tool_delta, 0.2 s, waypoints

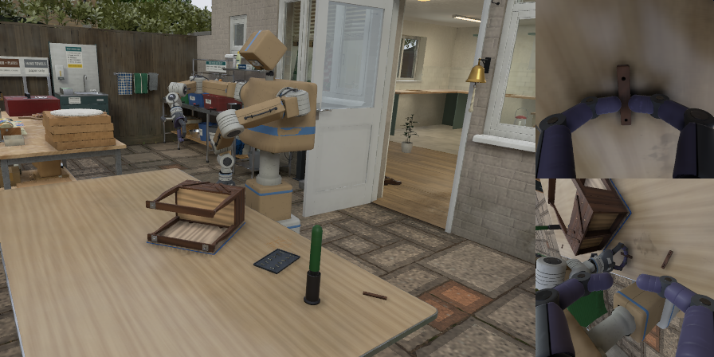R -391 373 1918, 31 71 -63, -31 71 63, 23, tips 0 -20 130, 0 20 131. L -171 656 1737, 0 100 0, -91 0 -42, 7, tips 0 12 128, 0 -11 129. Base. Camera 654, 1 28 96, 100 -4 0

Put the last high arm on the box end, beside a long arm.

R500500500501500500501t500500500i500499500 L500500481500500500494t500493497i500511495 B500500500
